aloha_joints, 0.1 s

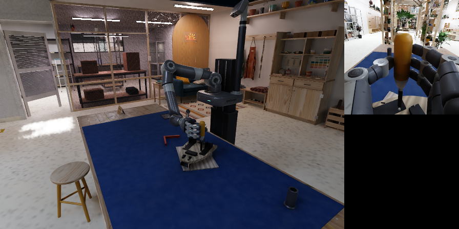R joints 17 69 30 115 61 77 -110, 459 367 218, -4 100 6, 100 4 0, 28, tips 0 -26 174, 30 26 178, 0 26 178, -30 26 178. Torso joints 818. Base. Camera 1134 1188 690, -47 -82 -33, -86 50 -2
[0.300, 1.205, 0.527, 2.014, 1.058, 1.345, -1.911, 0.19, 0.000, -0.026, 0.174, 0.030, 0.026, 0.178, 0.000, 0.026, 0.178, -0.030, 0.026, 0.178, 0.818, 0.000, 0.000, 0.000]

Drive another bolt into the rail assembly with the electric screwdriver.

[0.305, 1.188, 0.532, 2.024, 1.061, 1.346, -1.906, 0.09, 0.000, -0.003, 0.165, 0.030, 0.011, 0.173, 0.000, 0.012, 0.173, -0.030, 0.013, 0.174, 0.818, 0.000, 0.000, 0.000]
